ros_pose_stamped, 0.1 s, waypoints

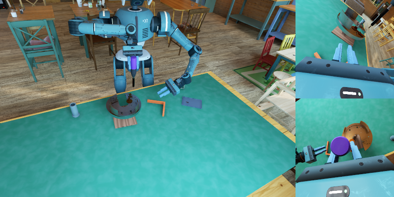R 478 -60 330, 57 1 -82, 2 -100 0, 35. L 510 115 133, 25 -90 -37, -89 -36 28, 17. Base. Camera 1368 -167 876, -73 17 -66, 18 98 6
right_pose: {position: {x: 0.4779, y: -0.0600, z: 0.3297}, orientation: {x: -0.954, y: -0.008, z: -0.301, w: 0.003}}
right_gripper: {position: 0.0346}
left_pose: {position: {x: 0.5104, y: 0.1145, z: 0.1332}, orientation: {x: 0.726, y: -0.395, z: 0.390, w: 0.405}}
left_gripper: {position: 0.0171}
base: {forward: 0.0000, left: 0.0000, turn_left: 0.000}

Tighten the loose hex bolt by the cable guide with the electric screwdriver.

right_pose: {position: {x: 0.4650, y: -0.0797, z: 0.3092}, orientation: {x: -0.954, y: 0.003, z: -0.300, w: -0.002}}
right_gripper: {position: 0.0007}
left_pose: {position: {x: 0.5065, y: 0.1452, z: 0.1209}, orientation: {x: 0.814, y: -0.314, z: 0.289, w: 0.394}}
base: {forward: -0.0002, left: -0.0003, turn_left: 0.000}
